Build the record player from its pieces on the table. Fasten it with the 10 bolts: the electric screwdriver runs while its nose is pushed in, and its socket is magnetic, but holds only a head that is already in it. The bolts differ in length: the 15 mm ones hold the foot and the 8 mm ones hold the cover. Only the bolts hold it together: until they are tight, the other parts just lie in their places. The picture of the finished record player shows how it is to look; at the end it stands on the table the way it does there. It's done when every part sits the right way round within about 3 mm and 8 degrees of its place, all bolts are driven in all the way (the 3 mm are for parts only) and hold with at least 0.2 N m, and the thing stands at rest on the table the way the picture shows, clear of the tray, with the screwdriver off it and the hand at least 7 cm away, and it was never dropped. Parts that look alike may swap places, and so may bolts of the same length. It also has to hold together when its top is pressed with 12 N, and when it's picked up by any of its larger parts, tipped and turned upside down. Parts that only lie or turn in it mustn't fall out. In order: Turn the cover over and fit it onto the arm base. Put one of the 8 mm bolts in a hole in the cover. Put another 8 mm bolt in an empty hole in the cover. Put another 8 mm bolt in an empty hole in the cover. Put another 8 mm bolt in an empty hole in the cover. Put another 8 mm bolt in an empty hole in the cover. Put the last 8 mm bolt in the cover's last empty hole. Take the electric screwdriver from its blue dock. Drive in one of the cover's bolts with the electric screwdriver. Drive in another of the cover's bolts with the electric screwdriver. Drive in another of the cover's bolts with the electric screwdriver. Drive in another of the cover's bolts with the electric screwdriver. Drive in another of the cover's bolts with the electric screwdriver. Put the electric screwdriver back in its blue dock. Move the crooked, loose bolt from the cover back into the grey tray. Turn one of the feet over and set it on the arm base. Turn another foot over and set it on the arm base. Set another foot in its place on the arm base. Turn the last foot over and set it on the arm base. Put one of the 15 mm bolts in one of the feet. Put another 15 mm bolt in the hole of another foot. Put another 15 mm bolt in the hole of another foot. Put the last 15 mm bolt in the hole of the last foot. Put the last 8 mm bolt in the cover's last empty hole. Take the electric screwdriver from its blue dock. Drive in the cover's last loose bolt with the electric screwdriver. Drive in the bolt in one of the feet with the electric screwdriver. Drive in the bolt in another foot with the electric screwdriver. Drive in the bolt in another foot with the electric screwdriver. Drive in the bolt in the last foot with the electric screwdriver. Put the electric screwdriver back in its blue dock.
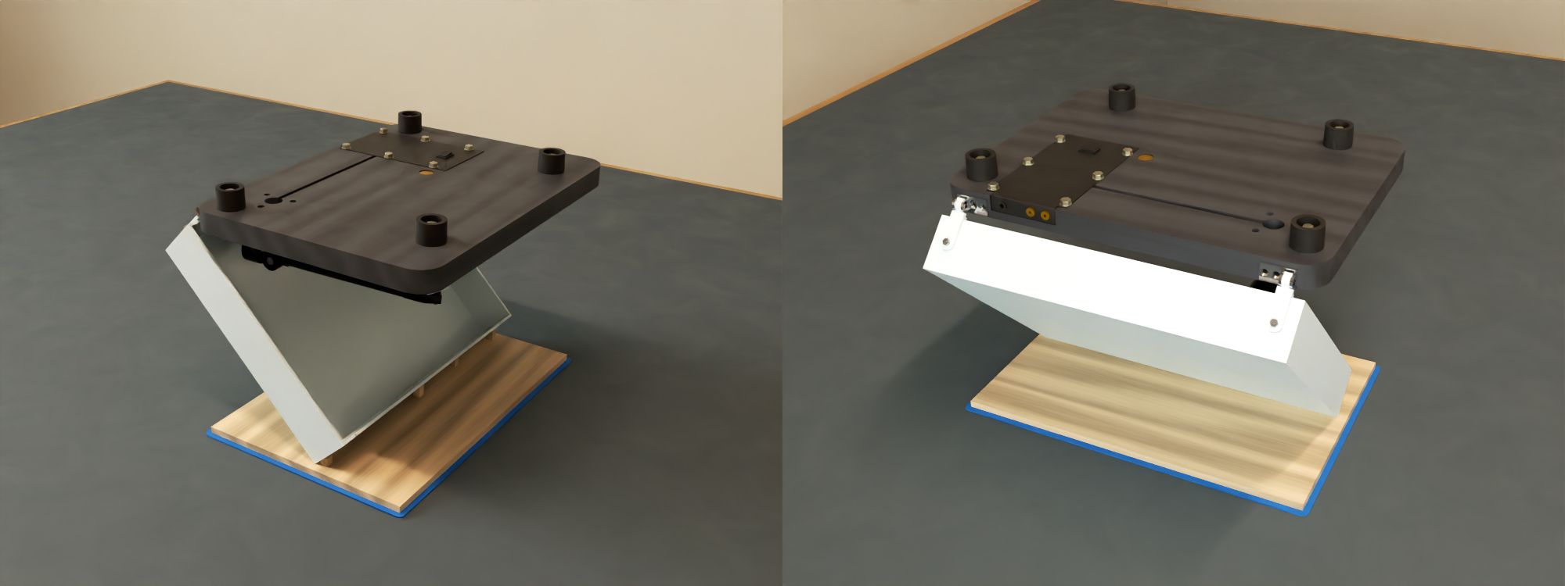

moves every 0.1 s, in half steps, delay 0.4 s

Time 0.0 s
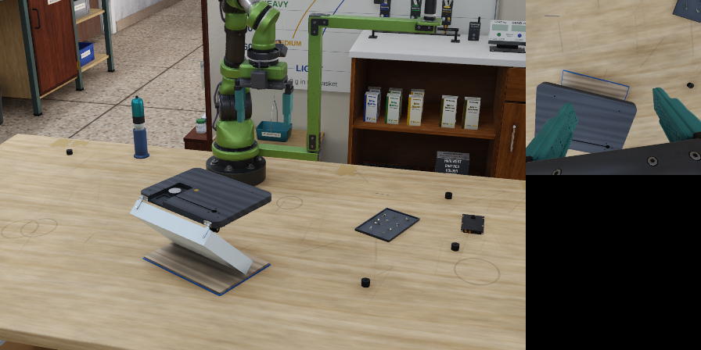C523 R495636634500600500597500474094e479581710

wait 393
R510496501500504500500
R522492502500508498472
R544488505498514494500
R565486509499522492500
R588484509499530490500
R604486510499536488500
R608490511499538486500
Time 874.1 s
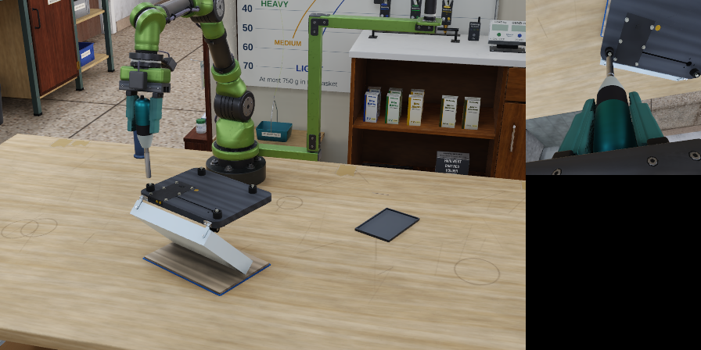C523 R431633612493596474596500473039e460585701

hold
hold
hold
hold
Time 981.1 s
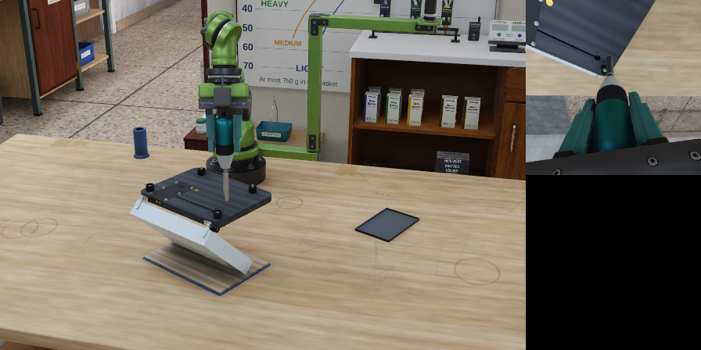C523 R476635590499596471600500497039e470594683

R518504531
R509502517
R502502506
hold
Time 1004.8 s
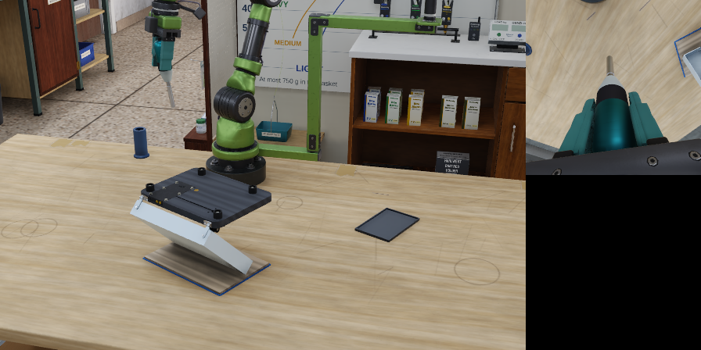C523 R430623703487599492547499412039e497586752

R454524599504540506500
R456528597502540506500
R456532595502542506500
R454534595502542506500
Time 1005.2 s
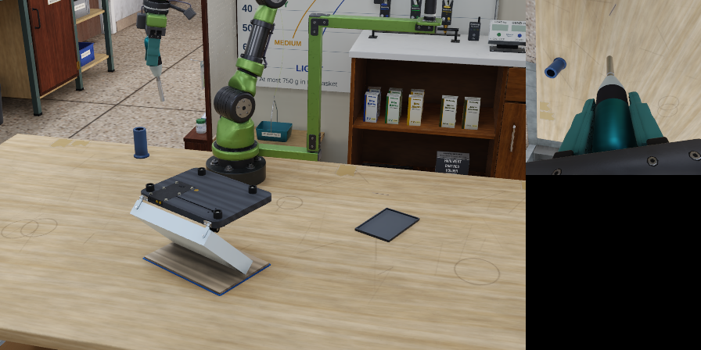C523 R420626724484599499518502402039e501587751

R455542591501538508500
R457550587501536508500
R464562577501534508500
R469570566502528506500
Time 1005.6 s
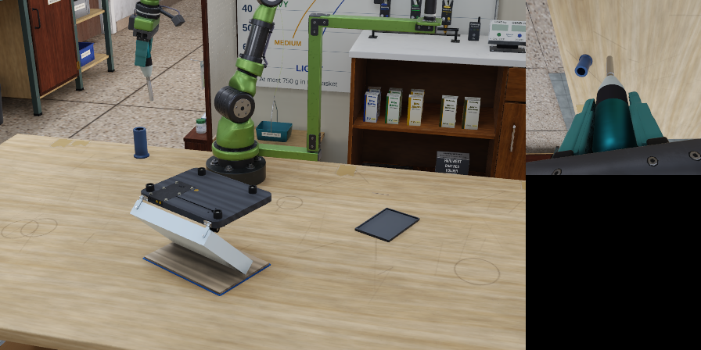C523 R410632745480598505487503401039e499585747

R476580546500518506500
R482586531500510504500
R491590515502506502500
R498588504
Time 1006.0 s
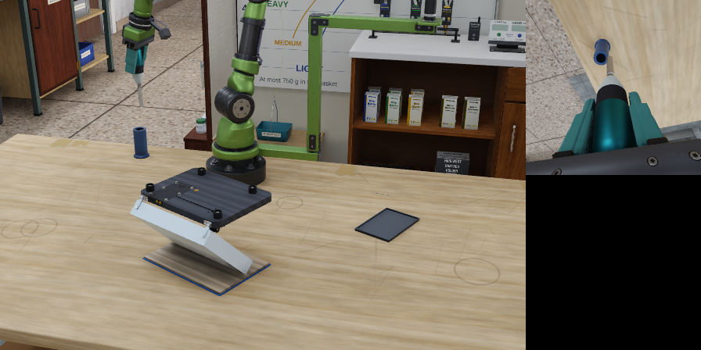C523 R402643764477597511460502408039e491582743

R500580500
R500570502
R500556502
R500542500
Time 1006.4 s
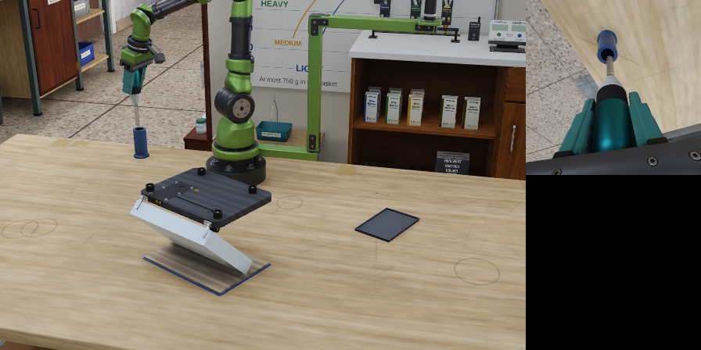C523 R398661771476596514451501413039e480580738

R500528500
R500518500
R504516498
hold
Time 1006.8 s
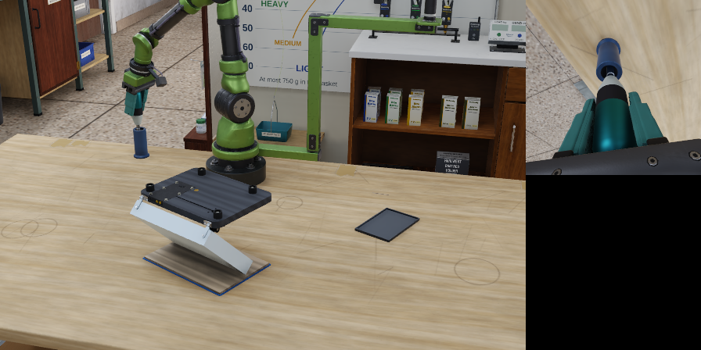C523 R398677772476596514451501413039e469579733

hold
hold
hold
hold
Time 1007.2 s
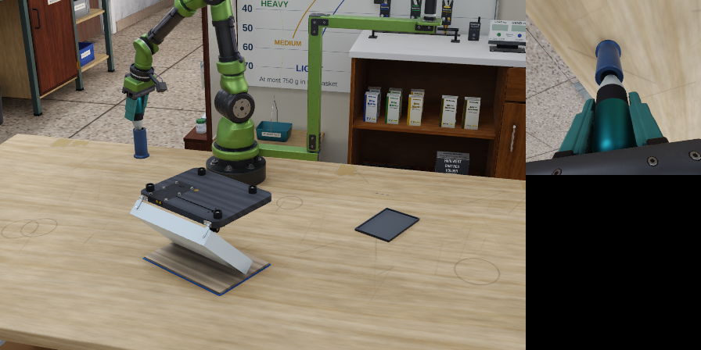C523 R398680772476596514451500413039e466579731

hold
R504520498500500498523
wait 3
R500500500
hold
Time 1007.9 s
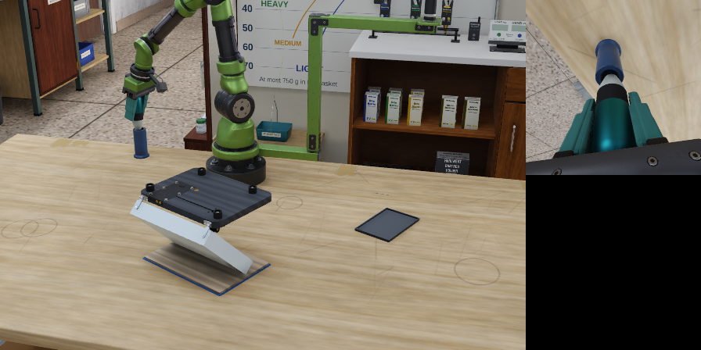C523 R398680772475596514451500413039e466579731

R500496500
R500484500
R500470500
R498448500
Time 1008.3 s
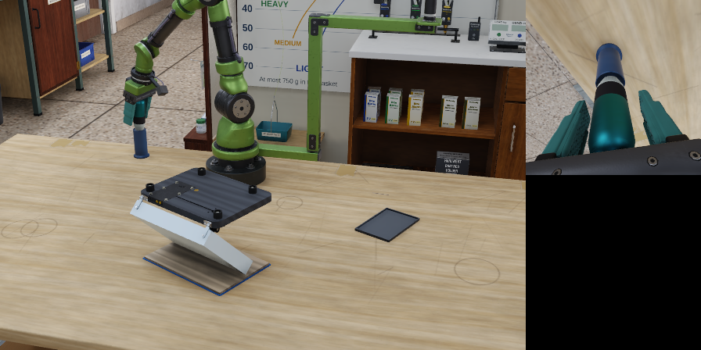C523 R398682772476596514451501413062e464580730

R498430500
R500420500
R502424500
R502442500
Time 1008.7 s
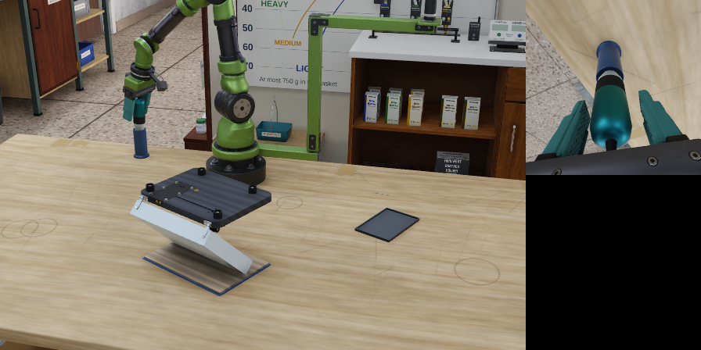C523 R398678772476596514451501413062e467579732

R502464500
R500484500
R500496500
hold
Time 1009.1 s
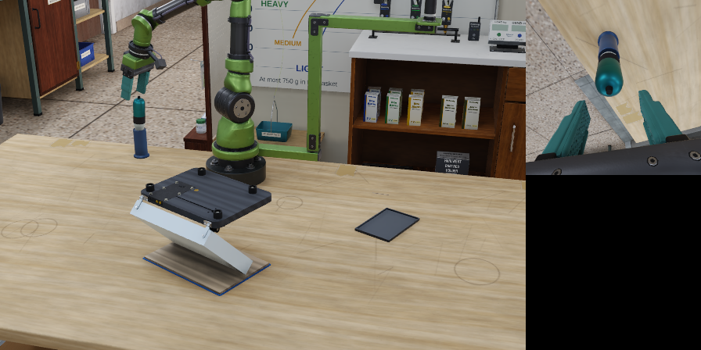C523 R398661772476596514451501413062e480580739

hold
hold
hold
hold
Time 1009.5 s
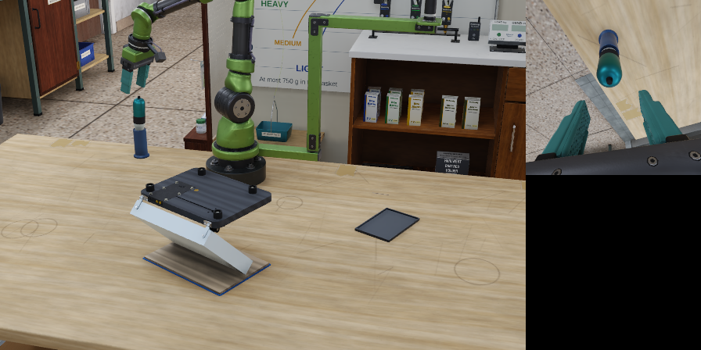C523 R399658772476596514451501413062e483580740

hold
hold
hold
hold
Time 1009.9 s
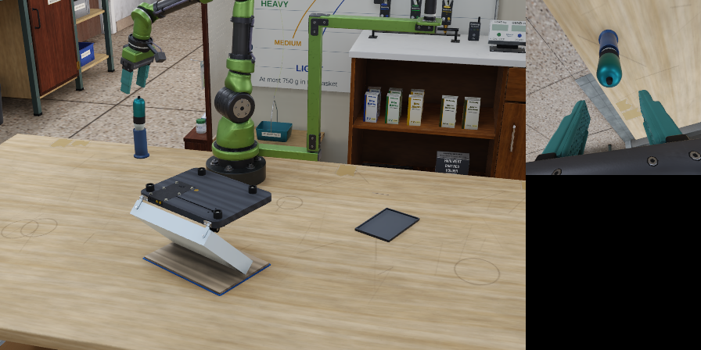C523 R399658772476596514451501413062e483580740

hold
hold
hold
hold
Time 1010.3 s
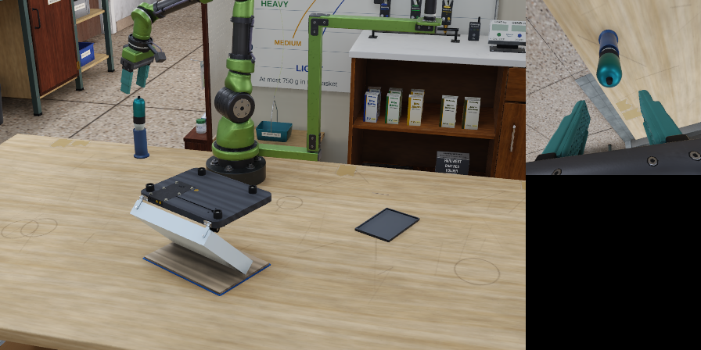C523 R399658772476596514451501413062e483580740

done
